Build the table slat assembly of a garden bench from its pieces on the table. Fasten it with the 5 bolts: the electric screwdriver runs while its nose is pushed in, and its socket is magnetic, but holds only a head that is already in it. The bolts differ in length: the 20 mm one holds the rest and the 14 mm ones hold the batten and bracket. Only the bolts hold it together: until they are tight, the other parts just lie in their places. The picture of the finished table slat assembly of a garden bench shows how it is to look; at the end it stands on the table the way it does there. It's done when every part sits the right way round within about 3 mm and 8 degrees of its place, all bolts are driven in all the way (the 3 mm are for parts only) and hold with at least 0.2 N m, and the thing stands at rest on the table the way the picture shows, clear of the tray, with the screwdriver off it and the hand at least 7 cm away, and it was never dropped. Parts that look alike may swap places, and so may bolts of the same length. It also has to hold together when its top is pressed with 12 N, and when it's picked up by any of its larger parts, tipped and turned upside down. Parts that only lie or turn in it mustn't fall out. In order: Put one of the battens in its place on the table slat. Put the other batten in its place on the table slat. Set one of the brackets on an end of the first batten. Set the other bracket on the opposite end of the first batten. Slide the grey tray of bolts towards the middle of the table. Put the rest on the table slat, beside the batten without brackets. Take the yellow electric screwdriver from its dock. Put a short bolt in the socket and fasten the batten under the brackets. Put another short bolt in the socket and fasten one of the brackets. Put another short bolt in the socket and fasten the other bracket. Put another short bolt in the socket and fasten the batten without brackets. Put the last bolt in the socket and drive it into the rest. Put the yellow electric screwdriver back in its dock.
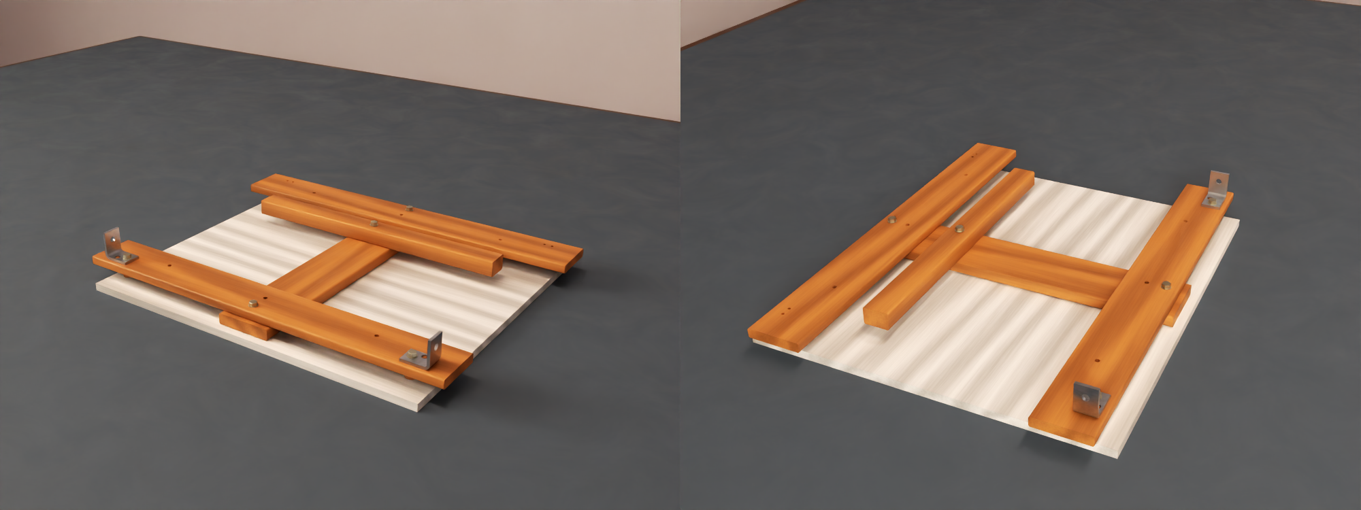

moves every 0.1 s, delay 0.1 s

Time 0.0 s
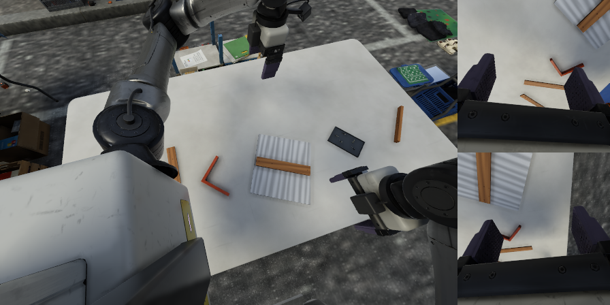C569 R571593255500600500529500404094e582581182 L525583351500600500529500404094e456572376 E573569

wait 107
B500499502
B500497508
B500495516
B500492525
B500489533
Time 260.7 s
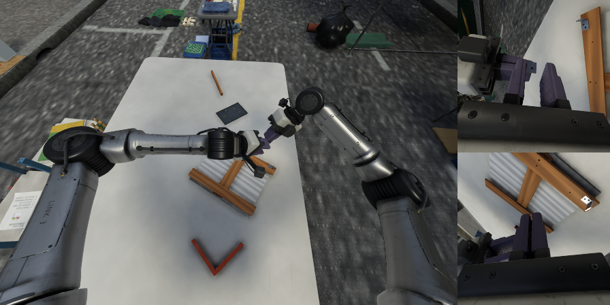C562 R537621328448584483584554504002e611603274 L533615316578555530447584484022e416582292 E500562

L511508504499500499500
L509506503
L505503502500500500500
L503502502
hold
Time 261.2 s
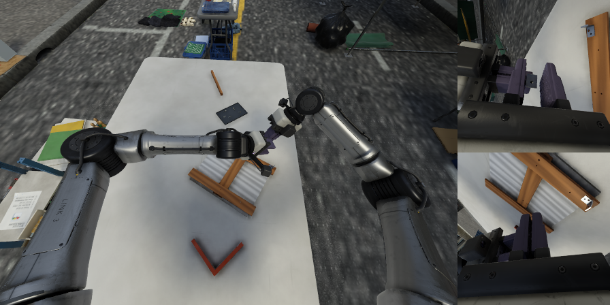C562 R537620328448584483584554504002e611603274 L538619318579555529448584483022e421585293 E500562

hold
L500500499500500500478
hold
hold
hold
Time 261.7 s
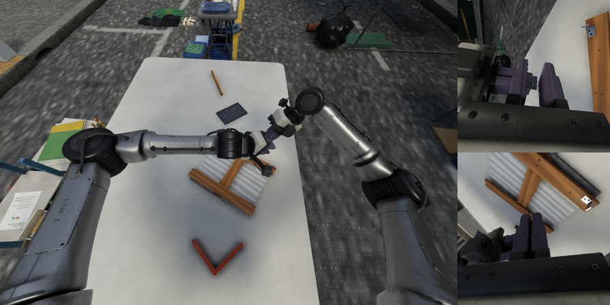C562 R537620328448584483584554504002e611603274 L538619318578555529448584484015e421585293 E500562

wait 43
R500500500500500500514
R500500500500500500509
hold
hold
hold
hold
hold
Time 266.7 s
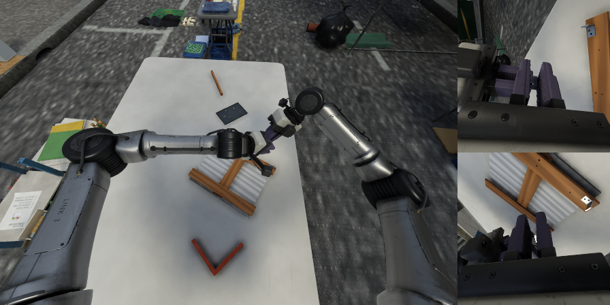C562 R537621328448584483584554504011e611603274 L538619318578555529448584484013e421585293 E500562

R501498500
R503496501
R506491502
R509486503 L500500501499500500500
R515480501501500499500 L498501502495497499500
R520477499502501497500 L495502504491494499500
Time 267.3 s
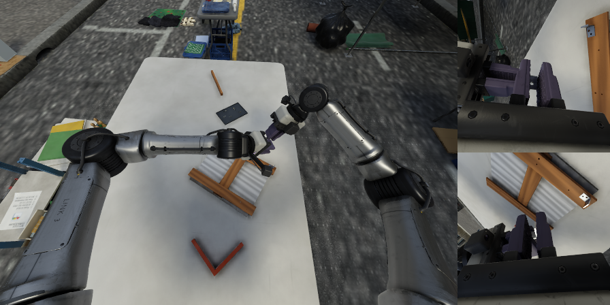C562 R540616329448584483584554504011e613600274 L538619319578555529448584482013e421585293 E500562

R526479493504501494500 L491504506484490499500
R531483488506502491500 L489505508479486498500
R535488481508503488500 L486507509474483498500
R538492476510504486500 L485508510472480498500
R540495472511504484500 L484508511471479498500
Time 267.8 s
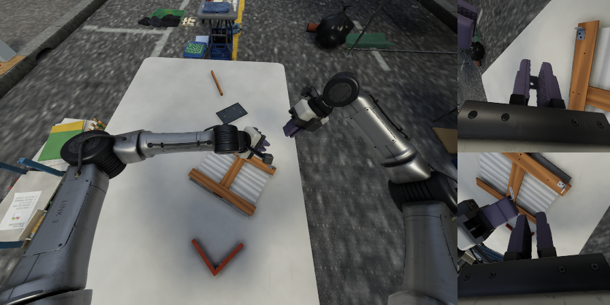C562 R553607324458591493590542505011e622594269 L534621322575561527457575449013e419587292 E500562

R539496471511504484500 L484508511471478498500
R539495472511504484500 L484508511472477499500
R538495473511504485500 L484507511473477499500
R534495476510504486500 L484507511473476500500
R529496479509504488500 L484508511473475500500e498499500
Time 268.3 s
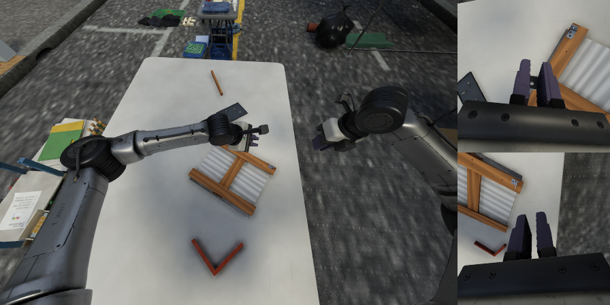C562 R574605310485598515599515504011e639587252 L525625327567571521489538408013e417590291 E500562

R521497485507503492500 L484507511474475501500
R514498491504501495500 L483506511475474501500
R507499496 L484507511476473502500
R502500498500500499500 L484508511477473502500
L484508511477472502500
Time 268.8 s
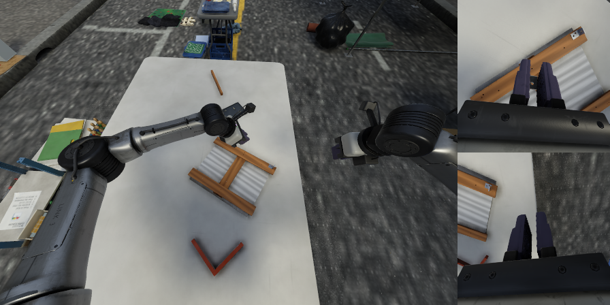C562 R584603303499597526600501501011e645583242 L516629332558580515534493406013e416590290 E500562

R500500500 L483508511477472503500
L484507511478471504500
L485506511479471504500e503495502
L484506511480471504500
L483507511480470505500
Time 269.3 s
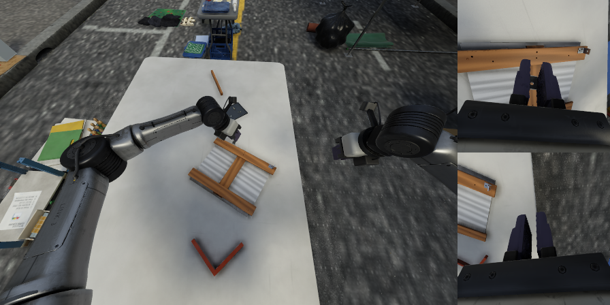C562 R584603302499597525600501501011e645583242 L508633338547588508575464445013e417589291 E500562

L483507511481469505500
L484507511482469506500
L484507510483469507500e506494502
L484507510484469507500
L484507511484468507500
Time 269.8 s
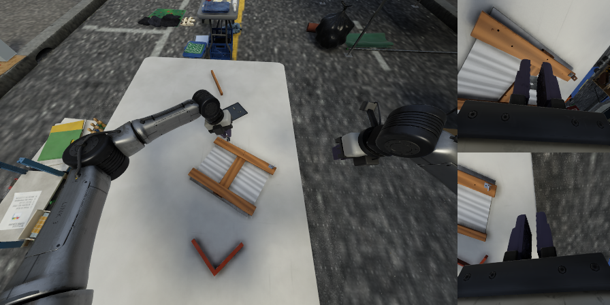C562 R584603302499597525600501501011e645583242 L500637343537593500593464506013e419588292 E500562

L484508511484468508500
L484506511486468509500
L484506511487468509500e509494504
L485508510489471508500
L487510508490474508500
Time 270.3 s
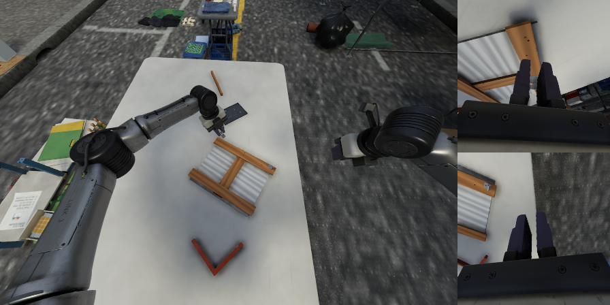C562 R584603302499597525600501501011e645583242 L491640349525596492576485564013e424587293 E500562

L490512506493481506500
L493514504495487504500
L497512502498493502500
L499509501
hold
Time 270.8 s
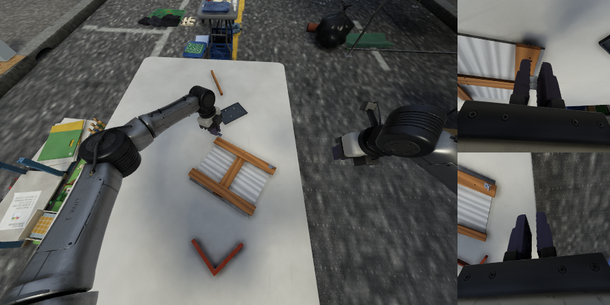C562 R584603302499597525600501501011e645583242 L487646352519597488553500585013e428588294 E500562

L500502500
hold
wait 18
L500502500
L500505499499500499500
L501509499498501499500
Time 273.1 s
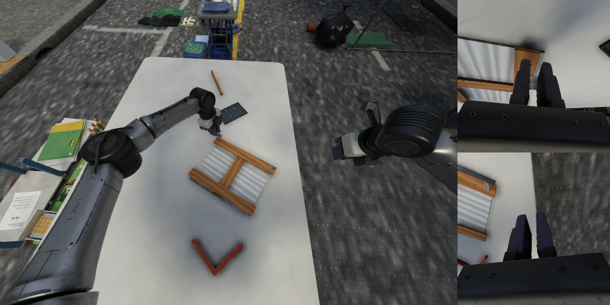C562 R584603302499597525600501501011e645583242 L487647352519597488553500585013e428589294 E500562

L501511498498501498500
L502512499499501498500
L501512499499500498500
L501509499
hold
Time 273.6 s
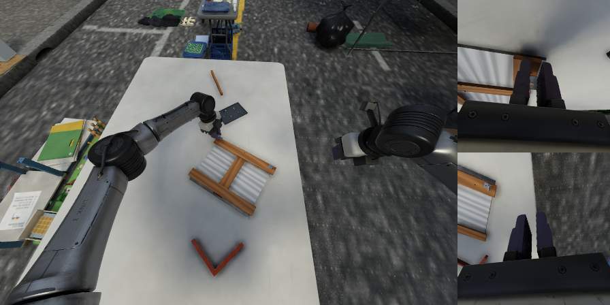C562 R584603302499597525600501501011e645583242 L487653351522596485553501585013e430593293 E500562

L500501500
hold
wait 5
L501501500
L501502500500501499500
L501503500
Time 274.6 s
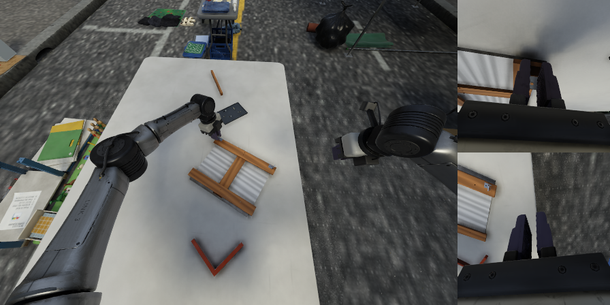C562 R584603302499597525600501501011e645583242 L487654351522596485553501585013e430593293 E500562

L500504500
L500505500
L500505500
L500504500
L500504500
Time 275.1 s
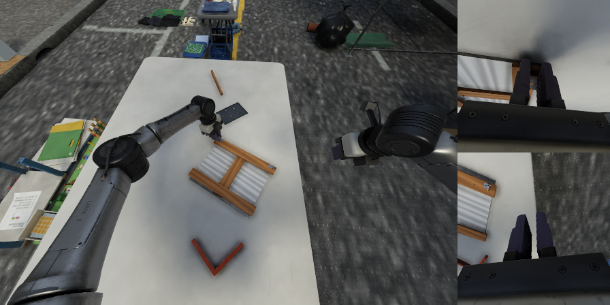C562 R584603302499597525600501501011e645583242 L487656351523596485554500584013e431594293 E500562

L500504500
hold
L500504499
L500504499
hold
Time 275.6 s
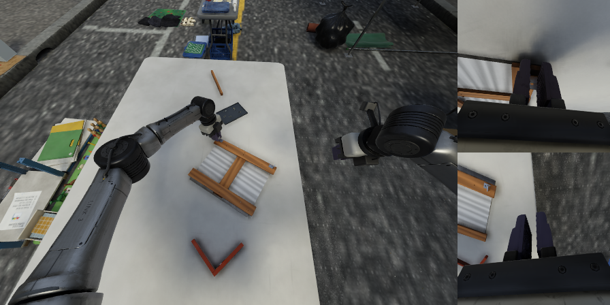C562 R584603303499597525600501501011e645583242 L488657351524596484554500584013e431595292 E500562

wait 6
L500502499
L500501499
L500500499
L500499500500500501514
L500499500500500501508
hold
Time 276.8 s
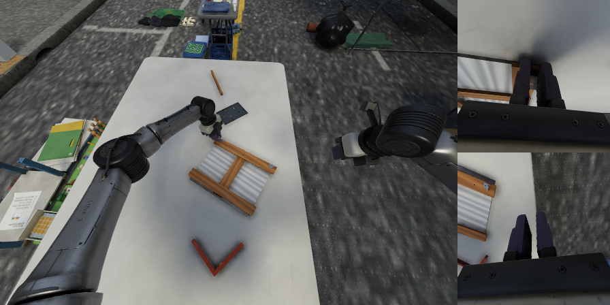C562 R584603302499597525600501501011e645583242 L487656351523596485554500584013e431595292 E500562

hold
hold
hold
hold
hold
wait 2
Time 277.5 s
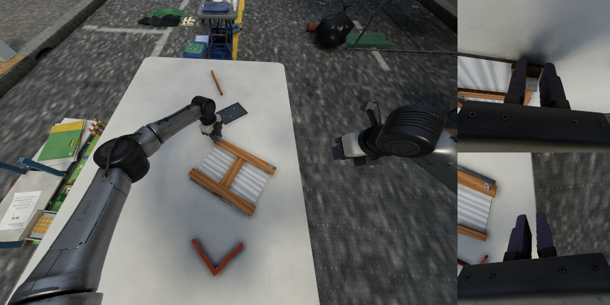C562 R584603302499597525600501501011e645583242 L487656351522596485554501584021e431594293 E500562

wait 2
L500499500
L500496500
L500489500
L500484500e494489502
Re500497500 L500483500
L500486500
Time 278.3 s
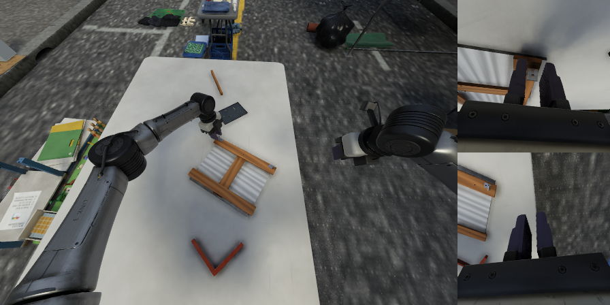C562 R584603302499597525600501501011e645582242 L487650351522596485554501584021e429591293 E500562

L500491500
hold
hold
L500500500
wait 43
L499497499
